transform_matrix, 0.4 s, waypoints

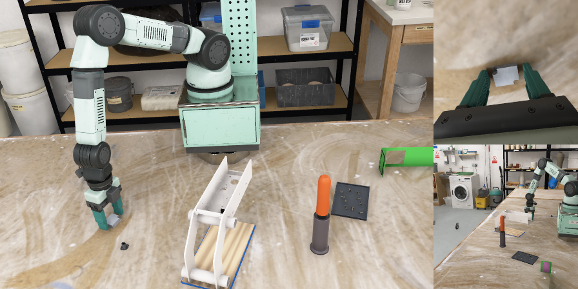R 360 -319 778, 0 0 -100, -92 40 0, 59. Camera 1247 88 1579, -84 -8 -54, -4 100 -8
matrix: -0.403 -0.915 -0.001 0.360 -0.915 0.403 0.003 -0.319 -0.002 0.002 -1.000 0.778; gripper: 0.059

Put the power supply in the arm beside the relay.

matrix: -0.394 -0.919 -0.001 0.360 -0.919 0.394 0.002 -0.319 -0.002 0.002 -1.000 0.778; gripper: 0.056
